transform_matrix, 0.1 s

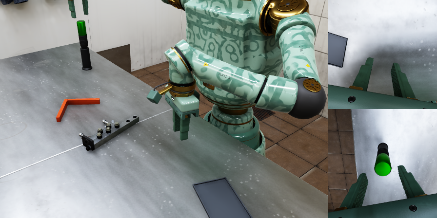R 385 -573 255, -1 2 -100, 97 25 0, 56. L 476 213 111, 0 0 -100, -27 -96 0, 34. Base. Camera 951 760 613, -52 -68 -51, -79 61 0
right matrix: -0.248 0.969 -0.010 0.385 0.968 0.248 0.019 -0.573 0.021 -0.005 -1.000 0.255; gripper: 0.056
left matrix: 0.962 -0.274 0.002 0.476 -0.274 -0.962 0.002 0.213 0.001 -0.003 -1.000 0.111; gripper: 0.034
base: 0.000 0.000 0.000

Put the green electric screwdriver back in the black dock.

done
